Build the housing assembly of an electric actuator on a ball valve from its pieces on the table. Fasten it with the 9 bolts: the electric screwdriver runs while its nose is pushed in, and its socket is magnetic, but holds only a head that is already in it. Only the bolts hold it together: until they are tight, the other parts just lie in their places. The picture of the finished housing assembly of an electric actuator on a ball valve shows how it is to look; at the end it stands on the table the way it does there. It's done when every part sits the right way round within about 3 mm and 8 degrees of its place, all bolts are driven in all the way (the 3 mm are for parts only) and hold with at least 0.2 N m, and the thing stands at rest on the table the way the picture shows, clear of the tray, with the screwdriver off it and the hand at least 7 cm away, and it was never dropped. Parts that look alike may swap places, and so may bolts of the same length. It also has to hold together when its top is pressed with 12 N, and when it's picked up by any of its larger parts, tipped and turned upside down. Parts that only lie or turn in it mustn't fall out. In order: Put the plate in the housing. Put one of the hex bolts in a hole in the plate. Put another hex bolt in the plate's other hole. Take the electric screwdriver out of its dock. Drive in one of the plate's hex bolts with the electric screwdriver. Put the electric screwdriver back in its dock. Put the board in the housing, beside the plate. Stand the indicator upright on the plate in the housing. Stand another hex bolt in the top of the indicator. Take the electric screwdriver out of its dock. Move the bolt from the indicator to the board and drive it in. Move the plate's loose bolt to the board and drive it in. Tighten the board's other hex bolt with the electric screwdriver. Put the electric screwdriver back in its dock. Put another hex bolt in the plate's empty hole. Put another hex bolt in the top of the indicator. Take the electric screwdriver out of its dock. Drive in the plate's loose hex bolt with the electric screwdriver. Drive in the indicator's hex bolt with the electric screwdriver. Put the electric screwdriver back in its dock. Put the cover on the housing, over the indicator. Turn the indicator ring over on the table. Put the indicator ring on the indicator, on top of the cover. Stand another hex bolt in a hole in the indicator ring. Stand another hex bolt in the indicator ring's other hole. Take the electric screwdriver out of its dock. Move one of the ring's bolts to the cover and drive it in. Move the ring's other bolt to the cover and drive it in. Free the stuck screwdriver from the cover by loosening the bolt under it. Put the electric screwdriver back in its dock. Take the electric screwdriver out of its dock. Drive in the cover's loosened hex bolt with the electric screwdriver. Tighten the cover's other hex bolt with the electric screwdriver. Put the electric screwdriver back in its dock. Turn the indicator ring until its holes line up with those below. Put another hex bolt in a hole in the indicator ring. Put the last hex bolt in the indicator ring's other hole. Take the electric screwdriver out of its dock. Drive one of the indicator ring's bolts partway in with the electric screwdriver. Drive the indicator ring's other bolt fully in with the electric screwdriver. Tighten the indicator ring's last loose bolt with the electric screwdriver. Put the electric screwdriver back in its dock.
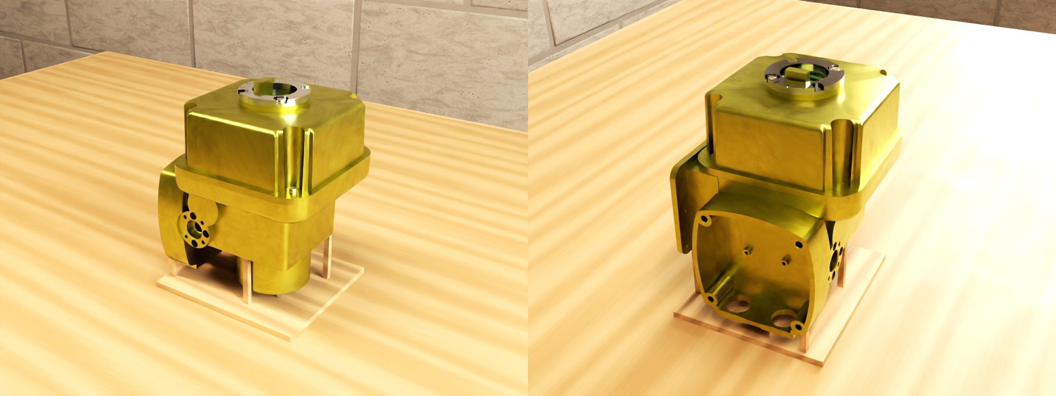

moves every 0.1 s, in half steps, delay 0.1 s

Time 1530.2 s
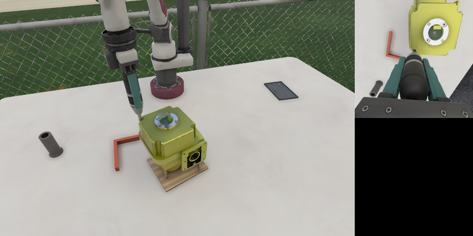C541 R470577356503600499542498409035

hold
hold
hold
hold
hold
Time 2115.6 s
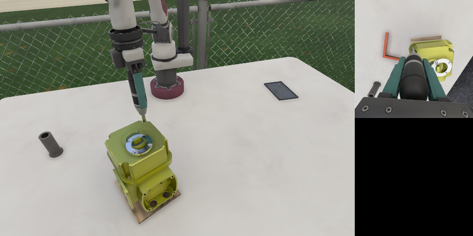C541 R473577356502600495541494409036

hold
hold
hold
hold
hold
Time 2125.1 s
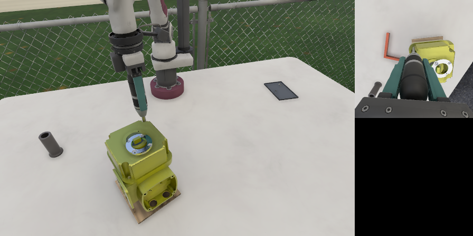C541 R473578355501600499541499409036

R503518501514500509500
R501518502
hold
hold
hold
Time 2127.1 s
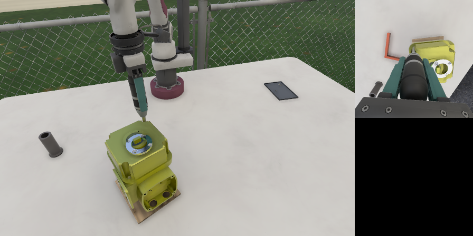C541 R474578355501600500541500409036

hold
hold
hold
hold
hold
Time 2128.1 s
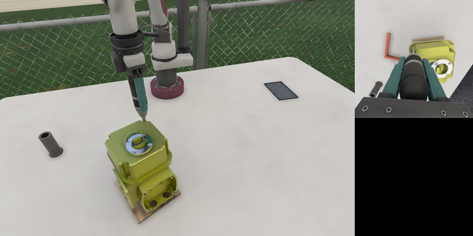C541 R474578355501600500541500409036

R502520499516500509500
R502520499517498511500
R501522502517498511500
hold
hold
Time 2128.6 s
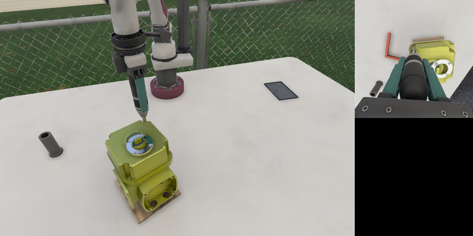C541 R474578354500600502541502409036

hold
hold
hold
hold
hold
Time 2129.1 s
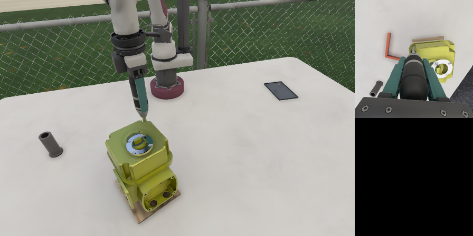C541 R474578354500600502541502409036

hold
hold
hold
hold
hold
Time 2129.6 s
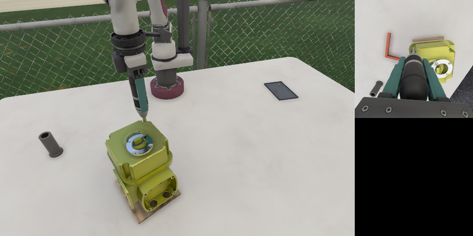C541 R474578354500600502541502409036

hold
hold
hold
hold
hold
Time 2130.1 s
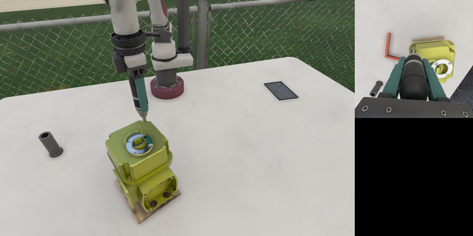C541 R474578354500600502541502409036

hold
hold
hold
hold
hold
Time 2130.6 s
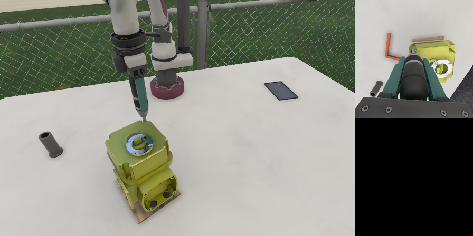C541 R474578354500600502541502409036

hold
hold
hold
hold
hold
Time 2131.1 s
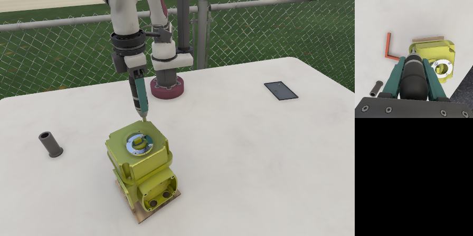C541 R474578354500600502541502409036

hold
hold
hold
hold
hold
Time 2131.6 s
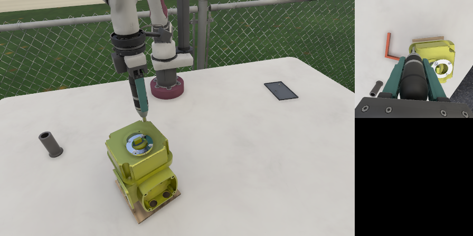C541 R474578354500600502541502409036

hold
hold
hold
hold
hold
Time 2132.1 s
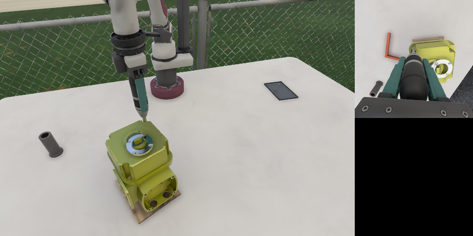C541 R474578354500600502541502409036

hold
hold
hold
hold
hold
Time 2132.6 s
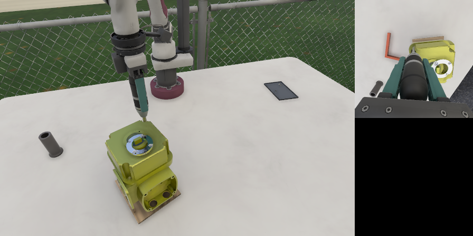C541 R474578354500600502541502409036

hold
hold
hold
hold
hold
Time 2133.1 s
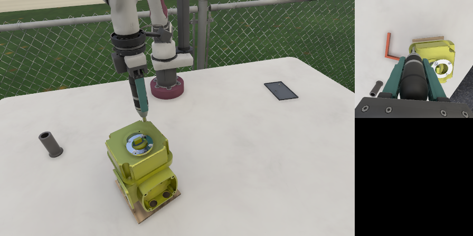C541 R474578354500600502541502409036

hold
hold
hold
hold
hold
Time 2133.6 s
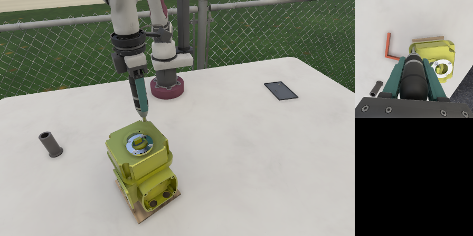C541 R474578354500600502541502409036

hold
hold
hold
hold
hold
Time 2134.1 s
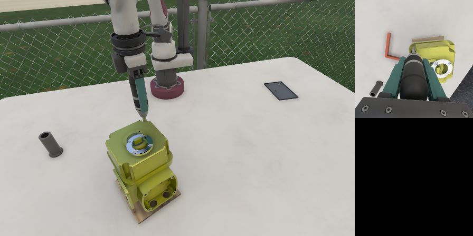C541 R474578354500600502541502409036

hold
hold
hold
hold
R498524505
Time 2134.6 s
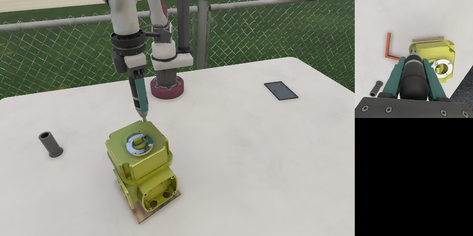C541 R474578354500600502541502409036

hold
hold
hold
hold
hold
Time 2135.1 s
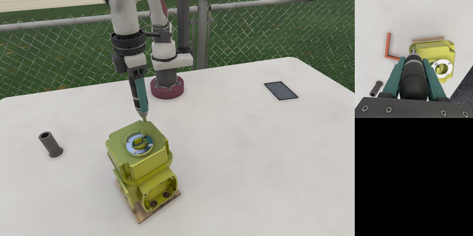C541 R474578354500600502541502409036

R498524508
hold
R498524508
R498524508
hold
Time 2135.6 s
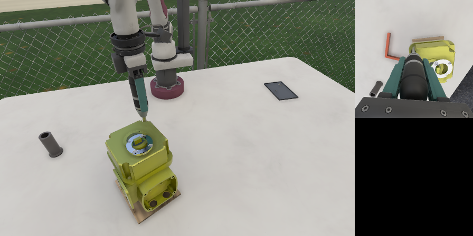C541 R474578354500600501541501409036

R498524508
hold
hold
hold
hold
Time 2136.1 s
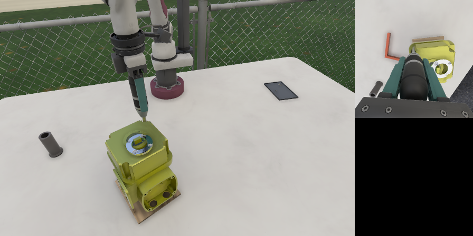C541 R474578354500600501541501409036

hold
hold
hold
hold
hold
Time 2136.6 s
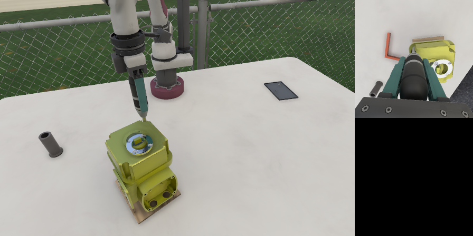C541 R474578354500600501541501409036

hold
hold
hold
hold
hold
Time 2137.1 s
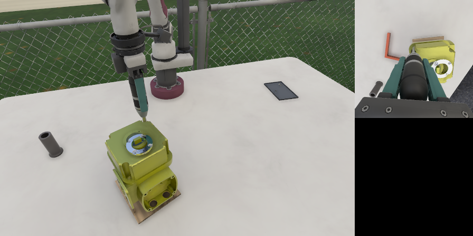C541 R474578354500600501541501409036

hold
hold
hold
hold
hold
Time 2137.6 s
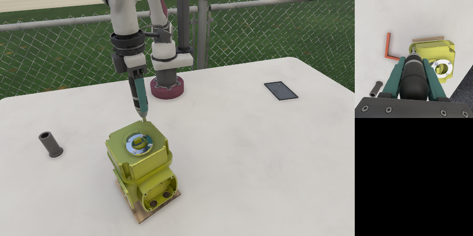C541 R474578354500600501541501409036

hold
hold
hold
hold
hold
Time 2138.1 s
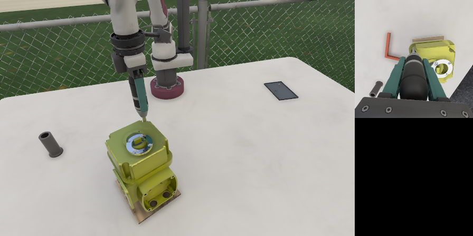C541 R474578354500600501541501409036

hold
R498522508519498510500
R498522508520498512500
R498524508520500512500
R499524510523500513500
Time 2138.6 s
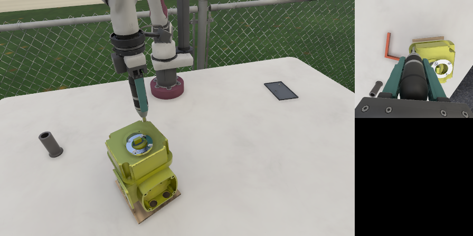C541 R474578354500600501541501409036

hold
R497526511
hold
hold
hold
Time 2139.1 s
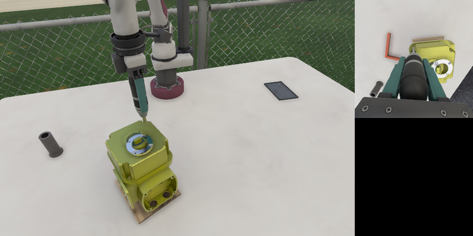C541 R474578354500600502540502408036

hold
hold
hold
hold
hold
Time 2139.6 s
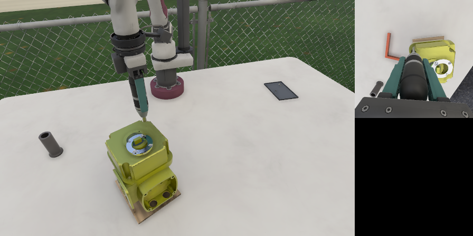C541 R474578354500600502540502408036

hold
hold
hold
hold
hold
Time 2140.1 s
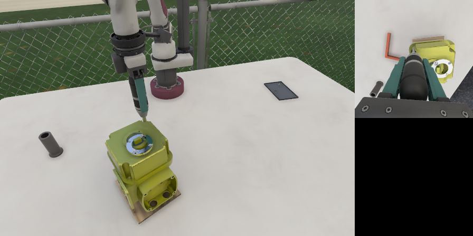C541 R474578354500600502540502408036

hold
hold
hold
hold
hold
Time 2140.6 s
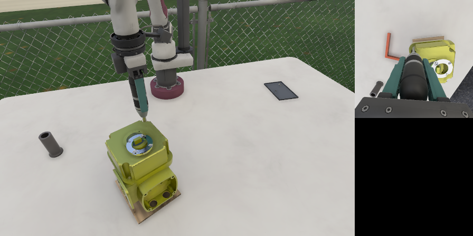C541 R474578354500600502540502408036

hold
hold
hold
hold
hold
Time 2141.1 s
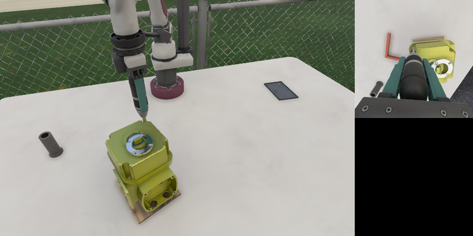C541 R474578354500600502540502408036

hold
hold
hold
hold
R495526512523498513500
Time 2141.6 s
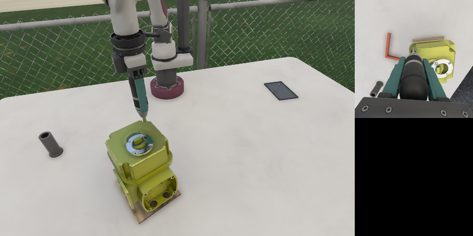C541 R474578354500600502540502408036

hold
R495526512525498513500
hold
R495526512
hold
